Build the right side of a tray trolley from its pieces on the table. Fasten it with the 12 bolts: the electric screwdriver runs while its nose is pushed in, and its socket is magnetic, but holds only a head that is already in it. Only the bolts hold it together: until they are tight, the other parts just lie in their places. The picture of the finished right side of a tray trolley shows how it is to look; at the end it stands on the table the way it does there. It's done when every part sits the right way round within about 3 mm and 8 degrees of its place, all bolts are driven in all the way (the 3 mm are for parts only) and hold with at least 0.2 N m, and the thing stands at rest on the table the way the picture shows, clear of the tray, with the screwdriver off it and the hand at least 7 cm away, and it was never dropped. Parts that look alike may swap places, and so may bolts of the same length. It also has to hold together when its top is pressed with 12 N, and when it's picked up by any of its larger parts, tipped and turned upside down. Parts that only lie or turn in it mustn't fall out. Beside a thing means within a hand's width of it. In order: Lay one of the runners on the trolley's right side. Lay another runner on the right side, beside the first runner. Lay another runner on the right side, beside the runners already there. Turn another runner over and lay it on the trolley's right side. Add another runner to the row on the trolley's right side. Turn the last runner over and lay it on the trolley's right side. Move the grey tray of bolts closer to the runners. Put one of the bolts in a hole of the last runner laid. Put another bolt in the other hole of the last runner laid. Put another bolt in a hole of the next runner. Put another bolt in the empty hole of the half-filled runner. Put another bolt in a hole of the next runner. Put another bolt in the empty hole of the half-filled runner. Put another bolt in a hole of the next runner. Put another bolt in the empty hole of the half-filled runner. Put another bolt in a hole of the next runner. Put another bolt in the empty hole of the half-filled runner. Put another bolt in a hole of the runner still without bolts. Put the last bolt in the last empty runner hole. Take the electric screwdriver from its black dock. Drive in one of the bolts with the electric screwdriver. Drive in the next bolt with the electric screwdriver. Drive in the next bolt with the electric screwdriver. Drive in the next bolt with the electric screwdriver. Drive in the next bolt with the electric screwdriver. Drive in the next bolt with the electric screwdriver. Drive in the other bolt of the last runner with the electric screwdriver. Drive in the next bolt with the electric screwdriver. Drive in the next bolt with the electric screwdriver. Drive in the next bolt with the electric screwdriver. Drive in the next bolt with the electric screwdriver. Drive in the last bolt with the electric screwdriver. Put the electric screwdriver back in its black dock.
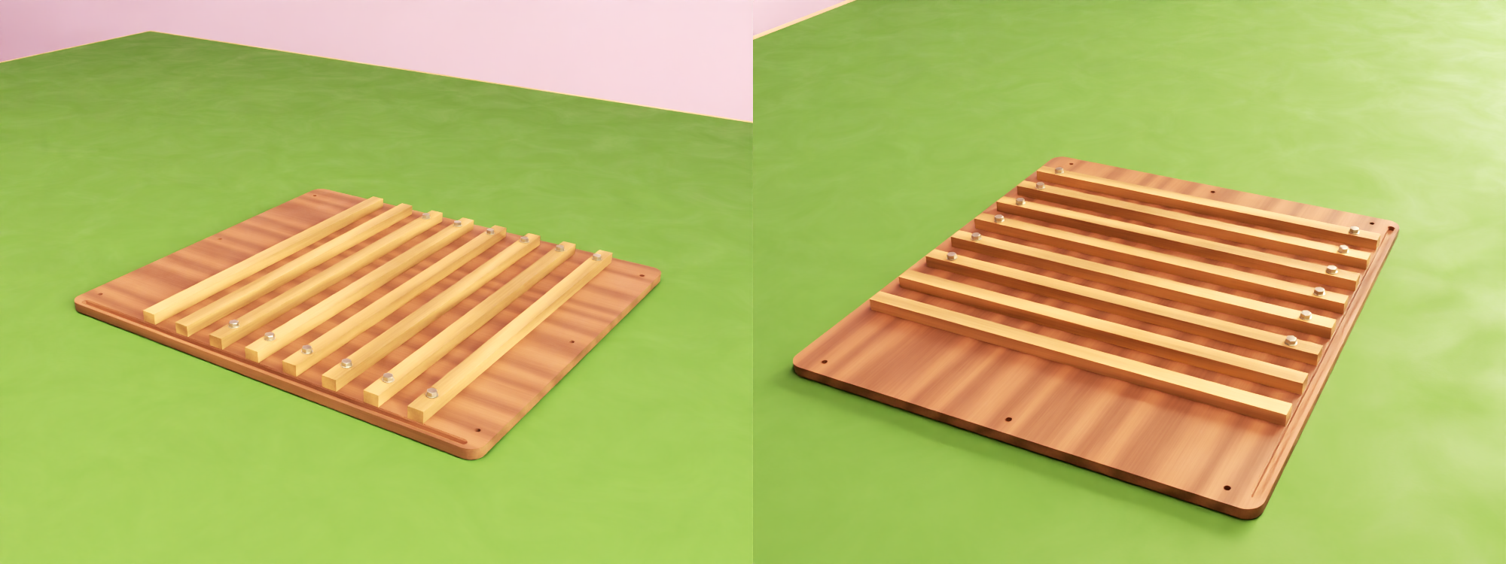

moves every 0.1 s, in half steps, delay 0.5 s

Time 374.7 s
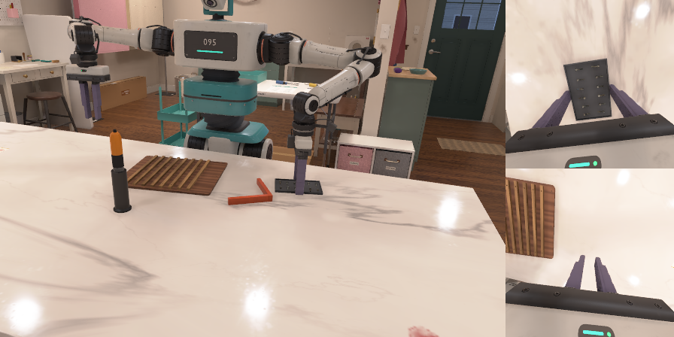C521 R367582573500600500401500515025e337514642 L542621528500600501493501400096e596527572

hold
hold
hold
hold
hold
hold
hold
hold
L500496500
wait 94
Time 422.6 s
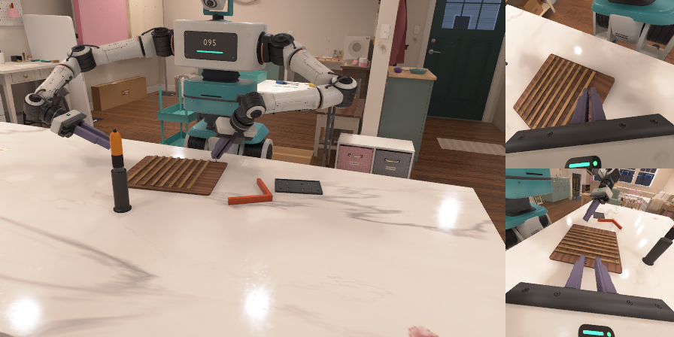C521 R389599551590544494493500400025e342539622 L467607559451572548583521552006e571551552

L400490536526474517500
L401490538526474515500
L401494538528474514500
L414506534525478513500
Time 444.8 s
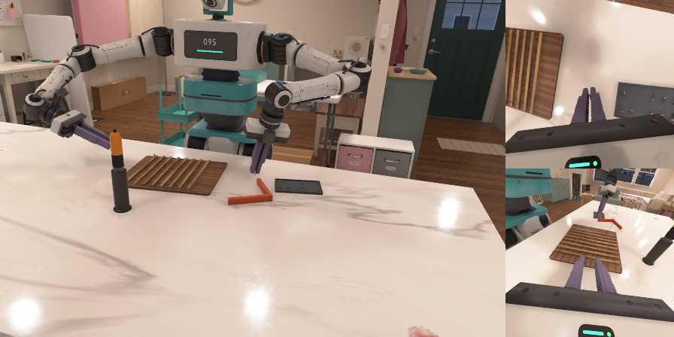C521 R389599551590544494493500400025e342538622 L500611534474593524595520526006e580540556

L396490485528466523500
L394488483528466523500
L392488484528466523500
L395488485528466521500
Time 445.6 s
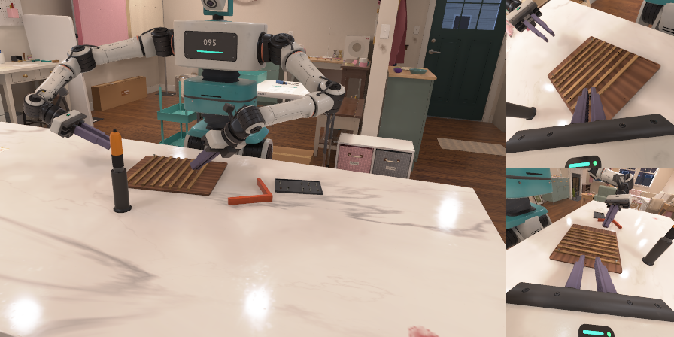C521 R389599551590544494493500400025e342539622 L453606529432563537561521576006e558556547

L411504484523472518500
L446532490514482510500
L477546495506490505500
L493534498
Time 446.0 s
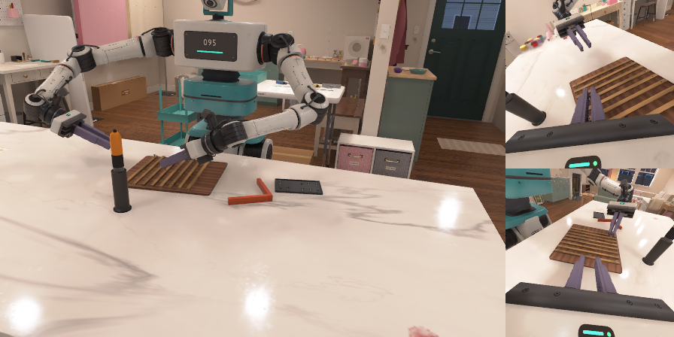C521 R389599551590544494493500400025e342539622 L432604526417545532541512591006e549563547

L499522503
L501514502
L502510499
hold
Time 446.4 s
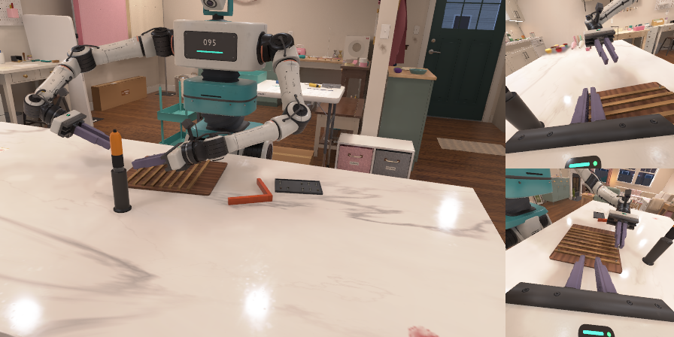C521 R389599551590544494493500400025e342539622 L413607522407529521521498598006e536573552

hold
hold
hold
hold
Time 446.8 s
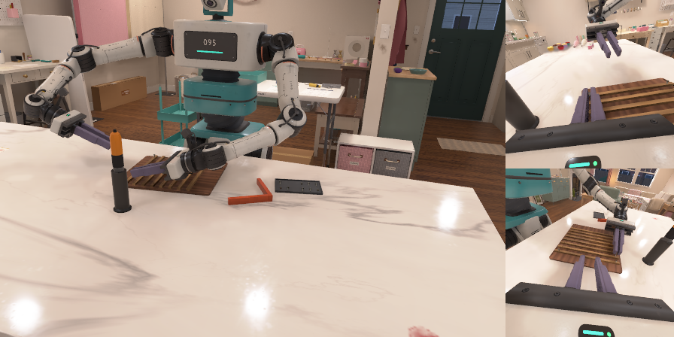C521 R389599551590544494493500400025e342539622 L413611523406529519520498598006e535574553

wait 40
L500502500
hold
L500504500
hold
hold
hold
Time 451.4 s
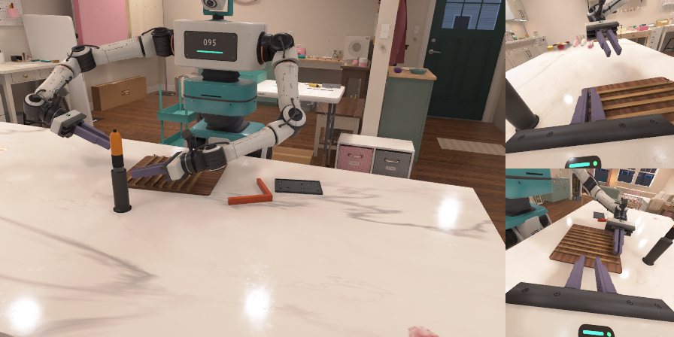C521 R389599551590544494493500400025e342539622 L413612522406529519520498598006e534574553

L500502500
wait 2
L499504503
hold
L500506500
hold
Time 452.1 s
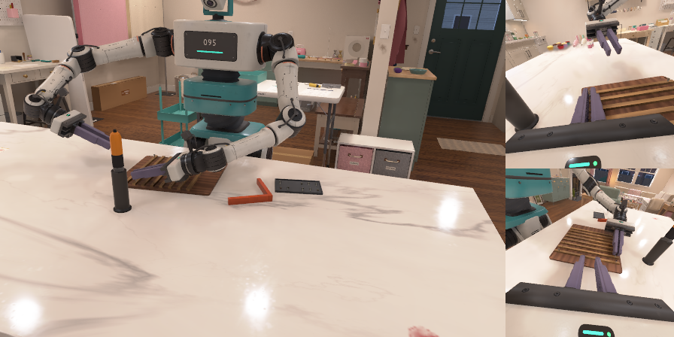C521 R389599551590544494493500400025e342539622 L413612522406529519520498598006e534575553

L499502498
hold
hold
hold
hold
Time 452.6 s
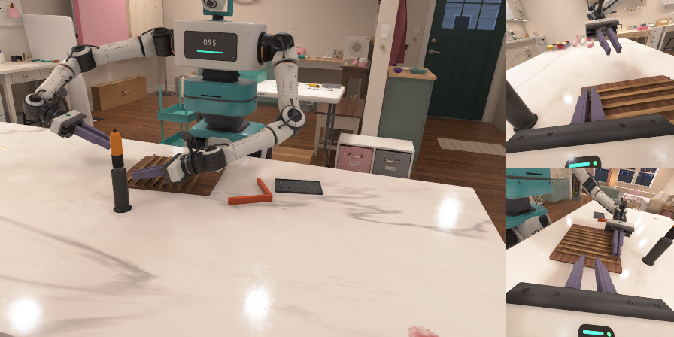C521 R389599551590544494493500400025e342539622 L413613523406529519520498598006e534575554

hold
hold
hold
hold
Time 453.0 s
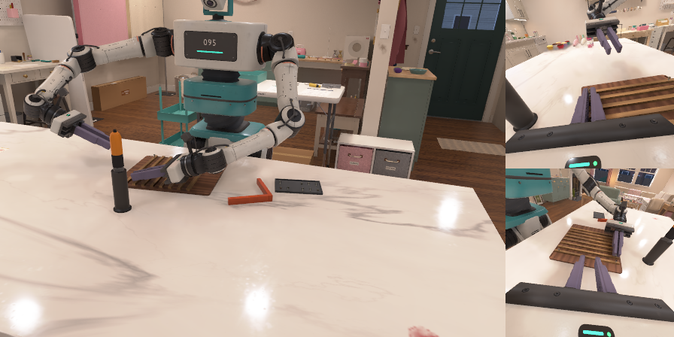C521 R389599551590544494493500400025e342539622 L413614522406529520520498598006e534575554

hold
hold
hold
hold
hold
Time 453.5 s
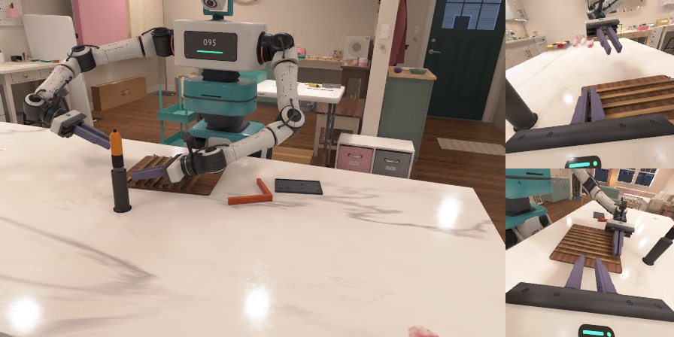C521 R389599551590544494493500400025e342539622 L413614522406529520520498598006e534575554

hold
hold
hold
hold
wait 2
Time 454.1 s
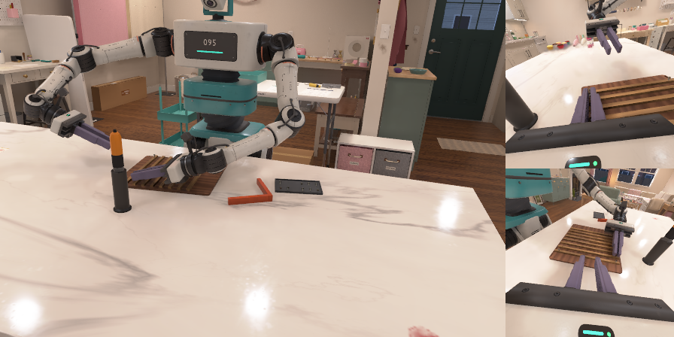C521 R389599551590544494493500400025e342539622 L413614522406529520520498598006e534575554

hold
hold
hold
hold
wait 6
